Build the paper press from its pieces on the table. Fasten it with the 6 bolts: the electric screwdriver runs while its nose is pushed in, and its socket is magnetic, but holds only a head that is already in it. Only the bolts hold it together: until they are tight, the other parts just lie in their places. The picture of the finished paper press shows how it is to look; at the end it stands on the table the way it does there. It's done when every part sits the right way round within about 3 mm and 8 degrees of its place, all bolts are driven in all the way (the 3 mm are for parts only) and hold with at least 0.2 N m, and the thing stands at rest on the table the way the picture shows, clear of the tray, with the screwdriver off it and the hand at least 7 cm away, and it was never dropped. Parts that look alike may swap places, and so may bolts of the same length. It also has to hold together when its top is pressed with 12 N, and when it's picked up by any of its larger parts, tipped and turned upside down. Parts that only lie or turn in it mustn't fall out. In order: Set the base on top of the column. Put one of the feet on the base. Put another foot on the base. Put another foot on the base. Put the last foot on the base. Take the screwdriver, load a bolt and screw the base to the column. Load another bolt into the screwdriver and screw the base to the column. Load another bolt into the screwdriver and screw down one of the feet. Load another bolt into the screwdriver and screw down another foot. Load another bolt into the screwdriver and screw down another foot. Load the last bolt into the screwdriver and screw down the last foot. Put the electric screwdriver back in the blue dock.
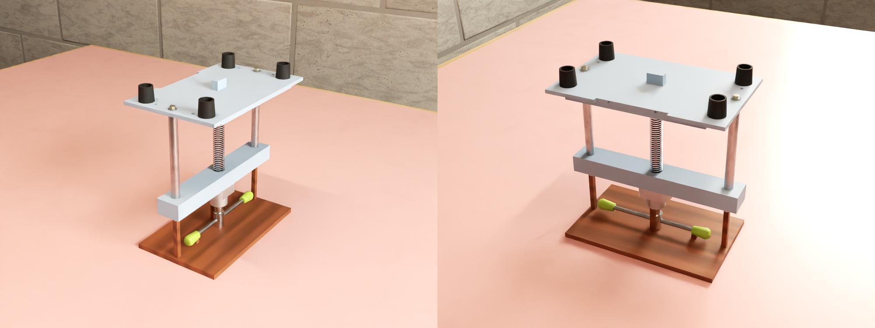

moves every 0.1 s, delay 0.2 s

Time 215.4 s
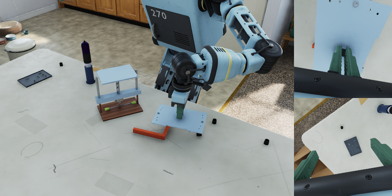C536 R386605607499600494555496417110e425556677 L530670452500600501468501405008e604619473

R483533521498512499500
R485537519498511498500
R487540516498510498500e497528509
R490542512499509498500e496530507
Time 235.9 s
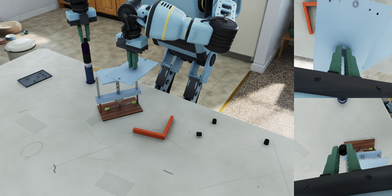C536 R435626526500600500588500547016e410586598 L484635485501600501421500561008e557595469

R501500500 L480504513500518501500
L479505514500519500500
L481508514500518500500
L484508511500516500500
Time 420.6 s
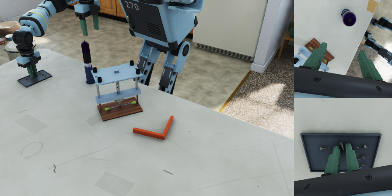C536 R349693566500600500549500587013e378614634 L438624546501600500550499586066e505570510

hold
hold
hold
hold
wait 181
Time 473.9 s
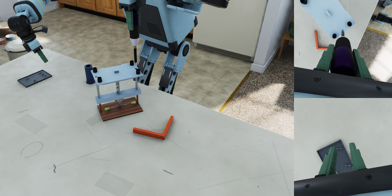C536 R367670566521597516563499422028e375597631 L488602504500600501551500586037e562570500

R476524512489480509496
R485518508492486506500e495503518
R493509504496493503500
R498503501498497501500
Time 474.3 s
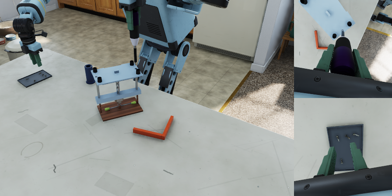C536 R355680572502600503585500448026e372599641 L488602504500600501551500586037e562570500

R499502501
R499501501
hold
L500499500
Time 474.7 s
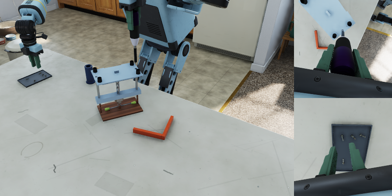C536 R354682573501600500588500452026e372599642 L488602504500600501551500586037e562570500

R500500500
hold
hold
hold
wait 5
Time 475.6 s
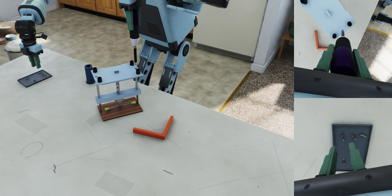C536 R353682573501600500587500451026e372599642 L488602504500600501551500586037e562570500

hold
hold
hold
hold
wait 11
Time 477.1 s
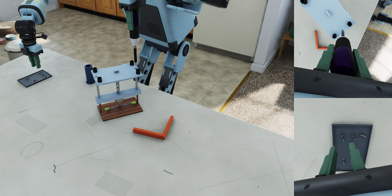C536 R353682573501600500587500451026e372599642 L488602504500600501551500586037e562570500

hold
hold
hold
hold
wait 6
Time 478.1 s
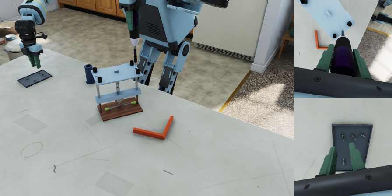C536 R353682573501600500587500451026e372599642 L488602504500600501551500586037e562570500

hold
hold
hold
hold
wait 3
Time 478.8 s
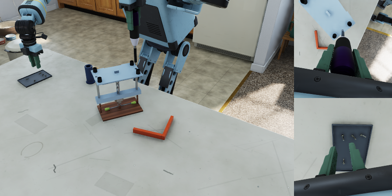C536 R353682573501600500587500451026e372599642 L488602504500600501551500586037e562570500

hold
hold
hold
hold
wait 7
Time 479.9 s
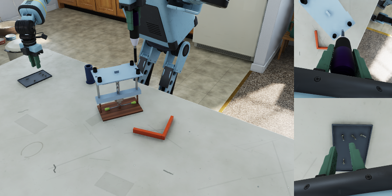C536 R353682573501600500587500451026e372599642 L488602504500600501551500586037e562570500

hold
hold
hold
hold
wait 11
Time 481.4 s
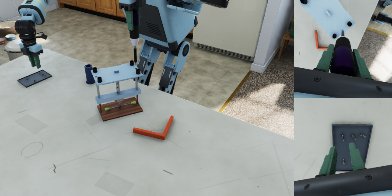C536 R353682573501600500587500451026e372599642 L488602504500600501551500586037e562570500

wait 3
L500499500
L500502499
L500505499
L501506499
L501505500
L500505501
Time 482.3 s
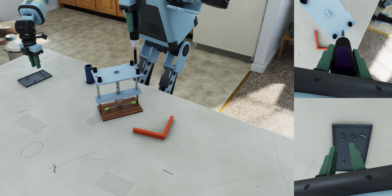C536 R353682573501600500587500451026e372599642 L488604503500600500550500586037e562571500

L500505501
L500504500
L500503500
L500503500
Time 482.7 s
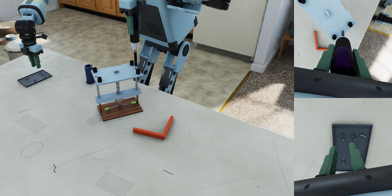C536 R353682573501600500587499451026e372599642 L488607503500600501551500586037e563572499

L500504500
L500504500
L500504500
L500505500
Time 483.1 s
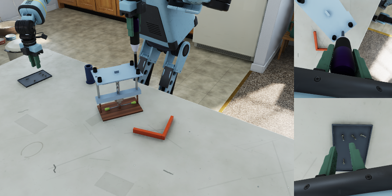C536 R353682573501600500587500451026e372599642 L488608503500600501551500586037e563573499

hold
hold
L500503500
L500504500
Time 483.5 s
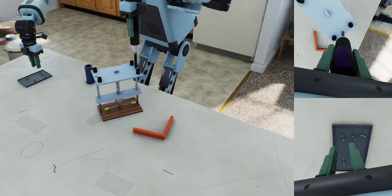C536 R354682573501600500587499451026e372599642 L488609504500600500550500586037e563573499

hold
hold
hold
hold
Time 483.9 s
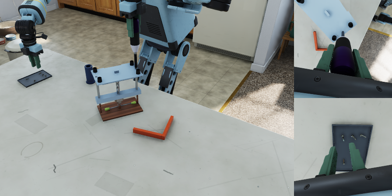C536 R354682573501600500587499451026e372599642 L488609504500600500550500586037e563573499

L500504500
hold
hold
hold
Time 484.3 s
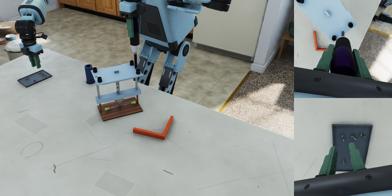C536 R354682573501600500587499451026e372599642 L488609504500600500550500586037e563573499

L500504500
hold
hold
hold
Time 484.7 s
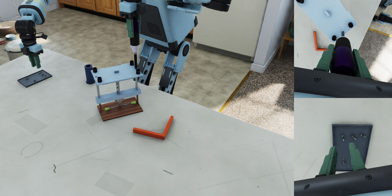C536 R354682573501600500587499451026e372599642 L488610504500600500550500586037e563573499

L500504500
hold
hold
hold
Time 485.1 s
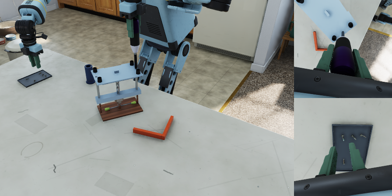C536 R354682573501600500587499451026e372599642 L488610504500600500550500586037e563573499

L500504500
hold
hold
hold
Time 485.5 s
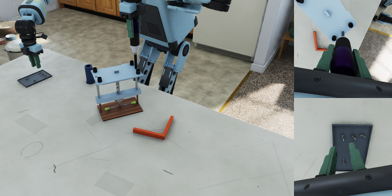C536 R354682573501600500587499451026e372599642 L488610504500600500550500586037e563573499

L500504500
hold
hold
hold
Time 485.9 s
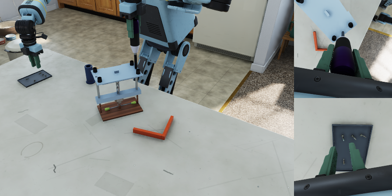C536 R354682573501600500587499451026e372599642 L488610504500600500550500586037e563573499

L500504500
hold
hold
L500504500
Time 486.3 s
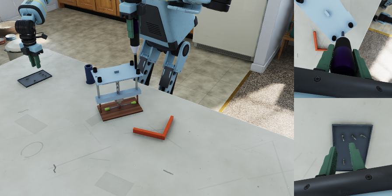C536 R354682573501600500587499451026e372599642 L488610504500600500550500586037e563573499

hold
hold
hold
L500504500
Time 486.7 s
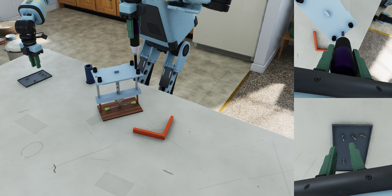C536 R354682573501600500587499451026e372599642 L488610504500600500550500586037e563573499

hold
hold
L500504500
hold
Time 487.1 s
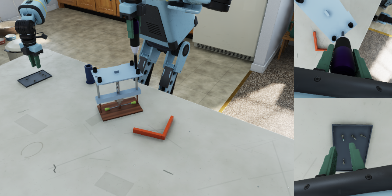C536 R354682573501600500587499451026e372599642 L488611504500600500550500586037e563573499

hold
L500504500
hold
hold
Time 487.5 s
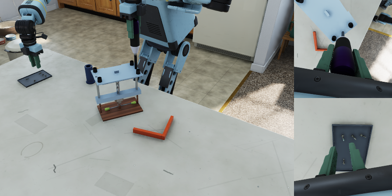C536 R354682573501600500587499451026e372599642 L488611504500600500550500586037e563573499

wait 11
Le477570490
hold
L502504498
hold
hold
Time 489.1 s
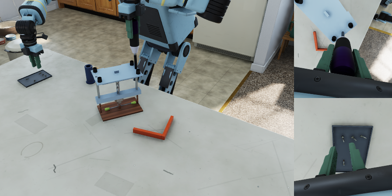C536 R354683573501600500587499452026e370601643 L487611504501600499551500586037e557589496

hold
L500504500
hold
hold
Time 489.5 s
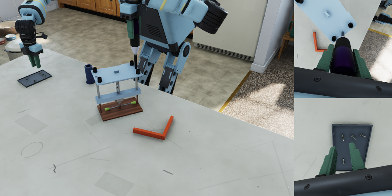C536 R354682573501600500587499452026e371601643 L488611504499600500551500586037e557591496

hold
L500504500
hold
hold
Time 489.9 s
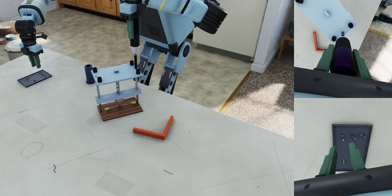C536 R354682573501600500587499451026e371601643 L488611504499600500551500586037e557591496

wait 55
R500501500500500500497 L500503500
R500505499500500500507 L500500500
R500511499500500500491 L500495500e502492501
R501519499 L500489500e502484501
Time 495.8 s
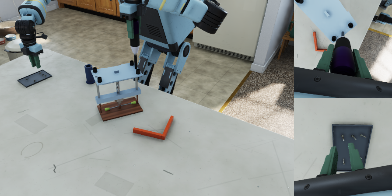C536 R354683573501600500587499451023e371601643 L488610504500600500551500586037e557590496

R502522499500500501494 L500485500e502482501
R502521500 L500487500
R499511498499501500500 L499489500e501490501
R499509499
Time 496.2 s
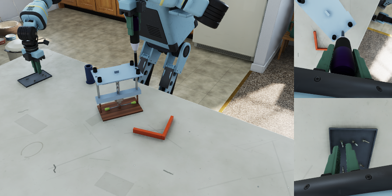C536 R354691572500600500587500451013e371606641 L488606503500600501551500586037e557584496

R500506500 L500498500
R500502500
hold
hold
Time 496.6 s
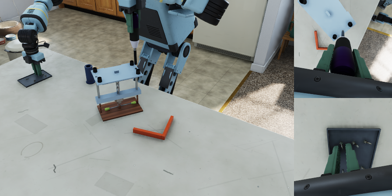C536 R354693572500600500587500451013e372607640 L488605504500600501551500586037e557583496

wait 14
R500501501
R500500502
hold
R501501502
hold
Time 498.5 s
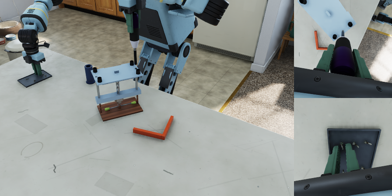C536 R354693572500600500587500451013e372607641 L488605503500600501551500586037e557583496

hold
hold
hold
R500501501
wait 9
R500501501500500500487
hold
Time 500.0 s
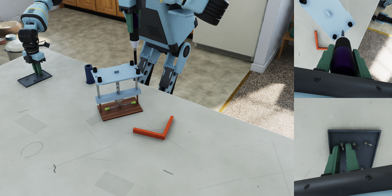C536 R354693573500600500587500451013e372607641 L488605503500600501551500586037e557583496

hold
hold
hold
hold
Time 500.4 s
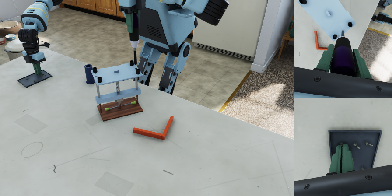C536 R354693573500600500587500451001e371607641 L488605504500600501551500586037e557583496

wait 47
L499499501
R500499500 L496498503e497495500
R501495499e501495498 L488495507500501500500e491489501
R501487499501501499500 L477491513500503500500e481480501
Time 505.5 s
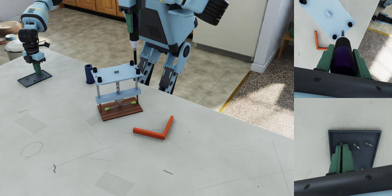C536 R354693573500600500587500451002e371607641 L487605504500600501551500586037e557582496

R505479495503503498500 L466489518500504500500e472471504
R514479494507507495500e503492485 L459493521500504500500e466469506
R521471485509512494500 L454491522499504501500e462468509
R534481487514515491500 L457501522500504499500
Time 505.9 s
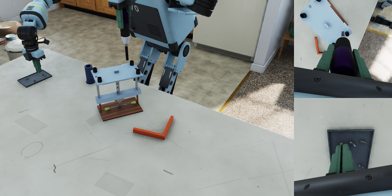C536 R356684570504600504584499446002e373601638 L473600511499600500555500584037e546571498

R538474479513516490500 L459501520500504501500e461491508
R544483479514516487500 L467515516500504501500
R544486478512516487500 L477518511500503500500
R544487477511517486500 L488511506
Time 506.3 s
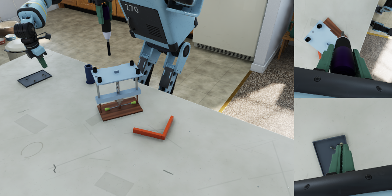C536 R373677563523595521569500428002e378602624 L456604520500600500560500580037e529567501

R545492479511517485500 L496506502
R544492478510516485500e525511472 L500503500
R544491477508516485500 L500501500500501500500
R546492477507517484500
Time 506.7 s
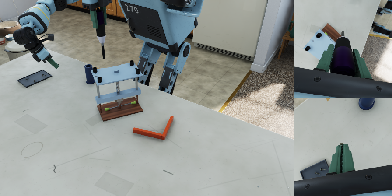C536 R392672553548583527549500413002e387607610 L453608521500600500561499579037e526569501

R548493477507517483500 L500500501
R547492477505516483500 L500499501
R547491477504516483500
R546491477503517483500
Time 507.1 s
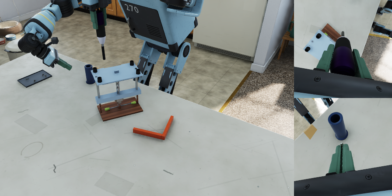C536 R412668543573566519526500403002e395613604 L453608521500600500561500579037e525569501

R546490476502517482500
R546489476501517482500e500516508
R545487476499517482500
R544484477498517482500
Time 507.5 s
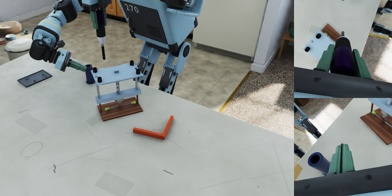C536 R432664532590544501501500400002e396620605 L452608521500600500561500579037e525569501

R539481480498516484500
R532478483497515486500
R522481488497511489500
R511489494498506494500
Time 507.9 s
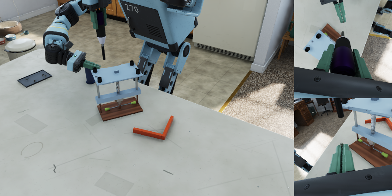C536 R449656523595521478478500402002e395628611 L453608521500600500561499579037e526569501

R504495498
R501499499500501499500
R501500500
hold
